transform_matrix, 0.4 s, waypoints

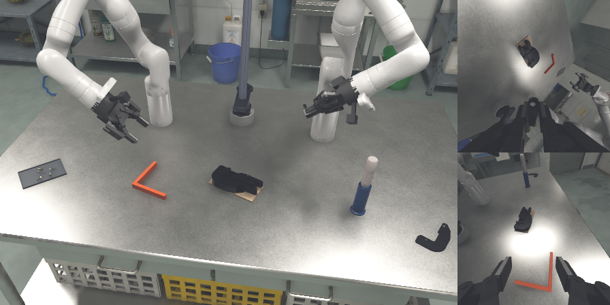R 436 -273 232, 1 74 -67, 98 -14 -13, 68. L 328 257 288, -1 -79 -62, 55 -52 65, 16. Camera 1390 157 978, -76 -12 -64, -15 99 0
right matrix: 0.187 0.982 0.012 0.436 0.661 -0.135 0.738 -0.273 0.727 -0.130 -0.675 0.232; gripper: 0.068
left matrix: 0.833 0.553 -0.011 0.328 0.335 -0.521 -0.785 0.257 -0.440 0.651 -0.619 0.288; gripper: 0.016

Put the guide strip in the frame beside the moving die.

right matrix: 0.108 0.994 0.005 0.437 0.405 -0.048 0.913 -0.253 0.908 -0.097 -0.408 0.227
left matrix: 0.912 0.409 -0.003 0.362 0.186 -0.421 -0.888 0.158 -0.365 0.810 -0.460 0.288; gripper: 0.000
